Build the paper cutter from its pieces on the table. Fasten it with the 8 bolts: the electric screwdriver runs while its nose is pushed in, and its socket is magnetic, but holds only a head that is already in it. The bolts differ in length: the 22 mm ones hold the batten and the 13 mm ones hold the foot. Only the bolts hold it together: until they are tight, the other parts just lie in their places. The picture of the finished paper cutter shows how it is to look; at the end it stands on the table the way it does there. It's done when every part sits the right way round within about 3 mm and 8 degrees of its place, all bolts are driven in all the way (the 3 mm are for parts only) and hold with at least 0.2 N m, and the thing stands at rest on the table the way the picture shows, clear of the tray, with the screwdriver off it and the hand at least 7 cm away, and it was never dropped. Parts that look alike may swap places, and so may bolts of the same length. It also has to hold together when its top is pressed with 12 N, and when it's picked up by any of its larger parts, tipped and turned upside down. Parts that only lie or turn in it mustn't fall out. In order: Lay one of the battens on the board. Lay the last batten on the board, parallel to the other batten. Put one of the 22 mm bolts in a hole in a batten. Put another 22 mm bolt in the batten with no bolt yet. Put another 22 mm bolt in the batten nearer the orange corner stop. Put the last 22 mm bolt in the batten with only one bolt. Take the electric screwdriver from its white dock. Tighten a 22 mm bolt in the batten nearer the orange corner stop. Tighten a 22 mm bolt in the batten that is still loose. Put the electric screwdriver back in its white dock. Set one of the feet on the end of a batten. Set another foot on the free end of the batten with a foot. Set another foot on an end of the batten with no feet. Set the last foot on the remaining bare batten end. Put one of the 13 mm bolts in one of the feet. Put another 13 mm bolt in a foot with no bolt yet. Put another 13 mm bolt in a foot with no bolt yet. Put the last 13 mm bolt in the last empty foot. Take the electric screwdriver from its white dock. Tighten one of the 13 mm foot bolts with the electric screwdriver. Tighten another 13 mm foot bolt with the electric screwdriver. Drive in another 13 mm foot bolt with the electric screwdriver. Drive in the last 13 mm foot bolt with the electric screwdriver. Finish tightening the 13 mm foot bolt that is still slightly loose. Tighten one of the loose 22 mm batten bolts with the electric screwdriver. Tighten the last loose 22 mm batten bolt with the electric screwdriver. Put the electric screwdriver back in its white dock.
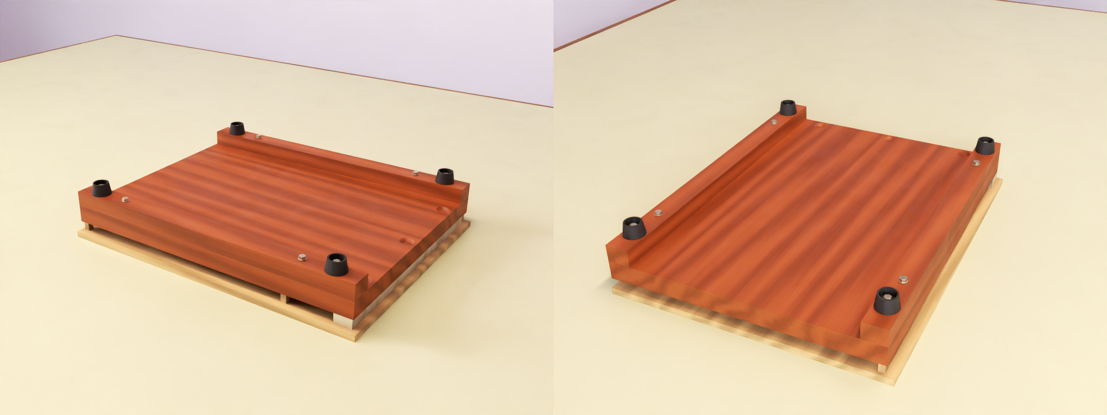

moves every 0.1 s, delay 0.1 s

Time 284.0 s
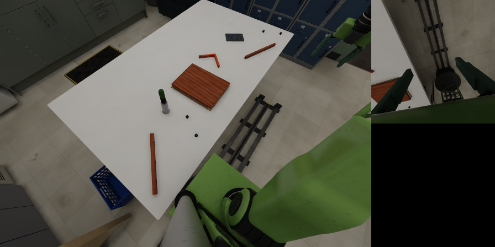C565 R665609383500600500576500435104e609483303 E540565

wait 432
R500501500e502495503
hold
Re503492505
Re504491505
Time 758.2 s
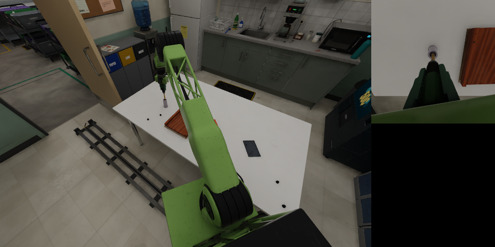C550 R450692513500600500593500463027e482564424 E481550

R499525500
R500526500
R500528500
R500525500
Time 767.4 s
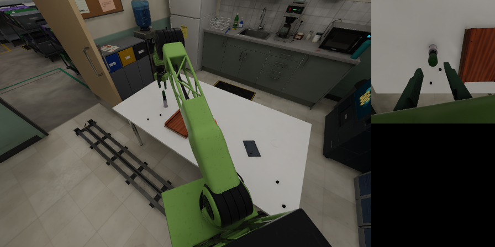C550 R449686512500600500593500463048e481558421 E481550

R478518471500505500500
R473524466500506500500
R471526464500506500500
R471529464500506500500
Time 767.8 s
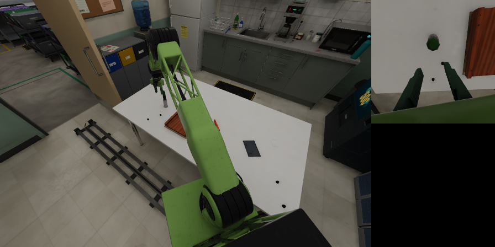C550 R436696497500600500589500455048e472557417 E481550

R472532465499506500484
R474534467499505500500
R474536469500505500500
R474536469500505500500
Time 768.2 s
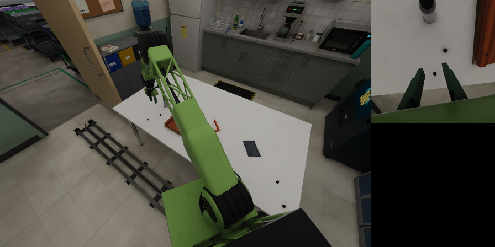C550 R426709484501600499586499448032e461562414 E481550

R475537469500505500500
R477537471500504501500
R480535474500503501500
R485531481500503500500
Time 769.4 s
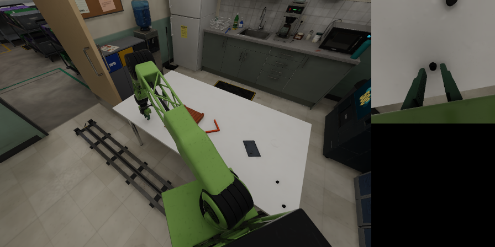C550 R411738466500600500581500441032e446578413 E481550

hold
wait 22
R500502500
R500505500
R499508500
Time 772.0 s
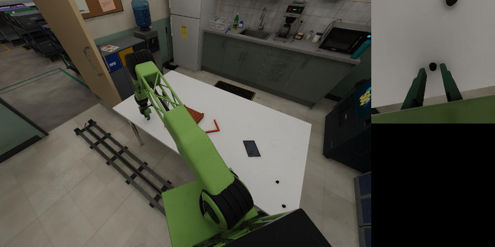C550 R411739466500600500581500441032e446579413 E481550

R500509500
R500508500
R500506500
hold
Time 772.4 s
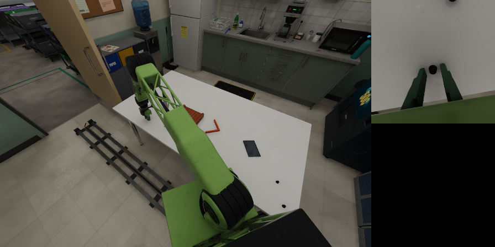C550 R411742466500600500581500441032e445582414 E481550

hold
R500500499500500500482
hold
hold
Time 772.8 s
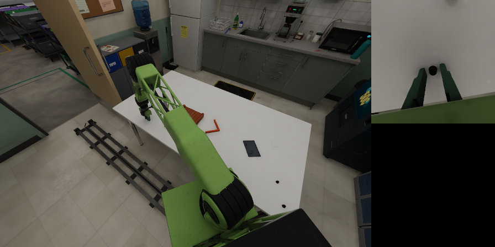C550 R411742466500600500581500441017e445582414 E481550

hold
hold
R500500500500500500497
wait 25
R501499501
R501497501
R502492499500501500500
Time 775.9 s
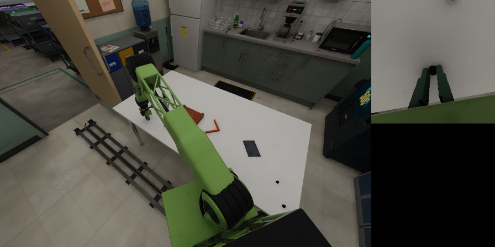C550 R411742466500600500581500441017e446582413 E481550

R506484496500502500500
R514478494500504500500
R524476490500507500500
R532477486500510500500
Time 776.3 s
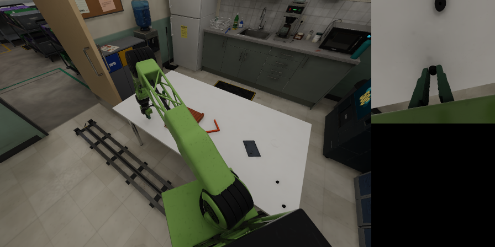C550 R419732462500600500575500434017e450572412 E481550

R538479485500511500500
R542481485500512500500
R544484483500513500500
R545487481499514500500
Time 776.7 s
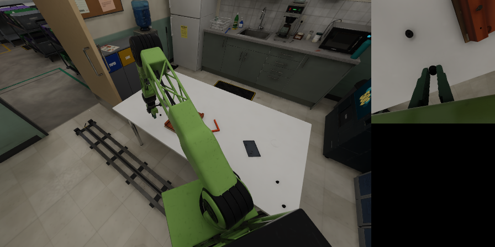C550 R436725456500600501563501422017e460558411 E481550

R545491483499514500500
R544496486499514499500
R539500486499513499500
R529506489499510500500
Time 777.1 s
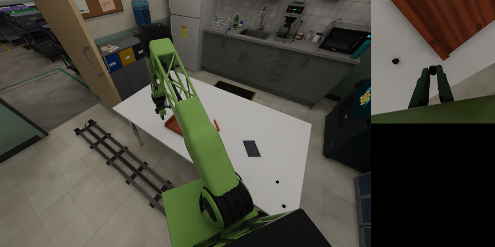C550 R456723448500600500543500410017e471551413 E481550

R516511494500505500500
R507513498500502499500
R503512499
R501508500
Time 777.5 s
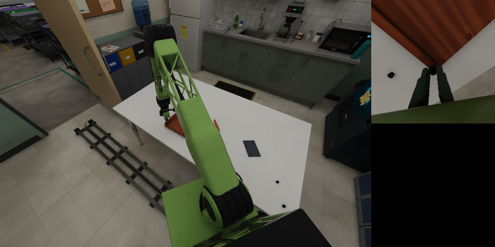C550 R459728447500600500540500409017e473554416 E481550

R500505500
hold
hold
hold
hold
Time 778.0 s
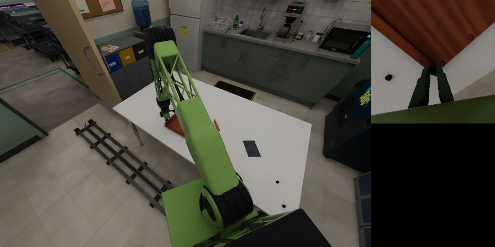C550 R459729447500600500540499409017e473555416 E481550

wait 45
R500501500
R500502501
R499502501
R499502500
R499502500
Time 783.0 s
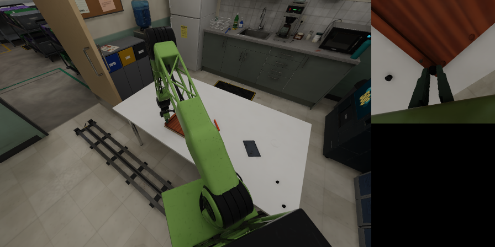C550 R459730447500600500540499409017e473556417 E481550

R500502501
hold
R500501500
hold
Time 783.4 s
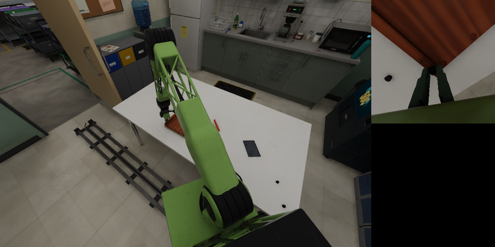C550 R459730447500600500540500409017e473556417 E481550

hold
R500500499
hold
hold
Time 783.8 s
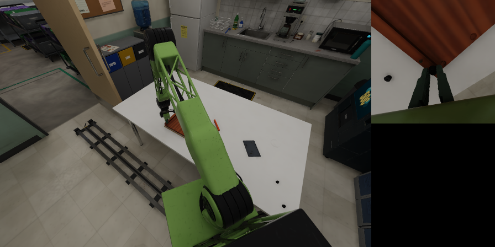C550 R459731447500600500540500409017e472556417 E481550

hold
hold
R500500500500500500511
hold
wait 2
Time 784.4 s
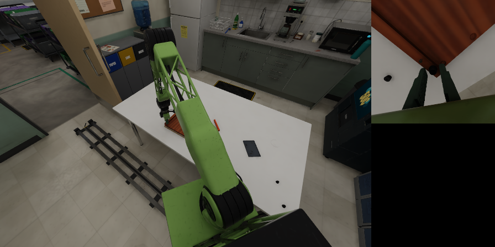C550 R459731447500600500540500409028e472556417 E481550

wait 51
R500499501
R500496501
R499491503
R496485508500500498500
R491484517500500495500
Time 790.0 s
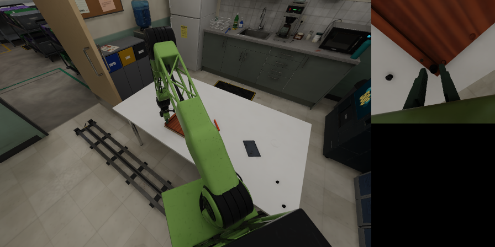C550 R459728448501600500540499409028e473554415 E481550

R484489527501499491500
R479497536502499487500
R476504540505499483500
R477509541508499481500
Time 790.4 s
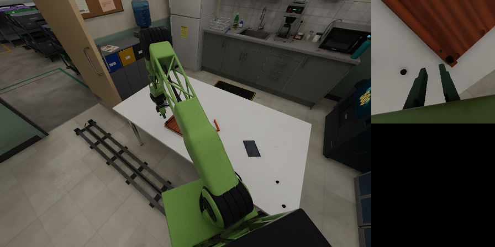C550 R451724462516599502541495409028e463560414 E481550

R479514541511500481500
R483517536512500483500
R487519525511500487500
R492519514508500492500
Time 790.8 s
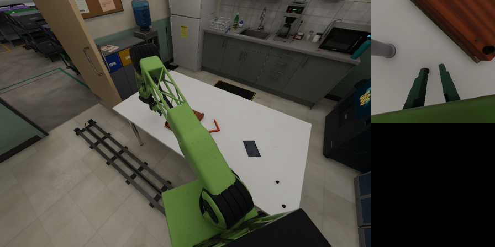C550 R443730478541590515540497408028e449578414 E481550

R497516506
R500510501501499499500
R500506499
hold
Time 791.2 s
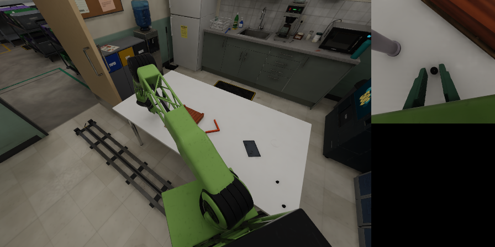C550 R442736481546587520540500408028e447584415 E481550

R500502500
hold
hold
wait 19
R499503500
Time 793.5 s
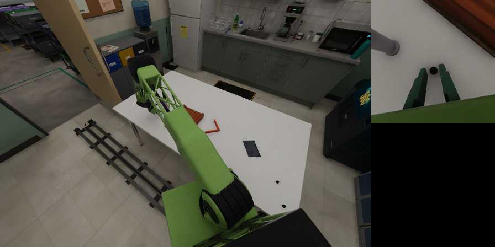C550 R442736481546587520540500408028e446584415 E481550

R499506500
R499509500
R499509500
R500507500
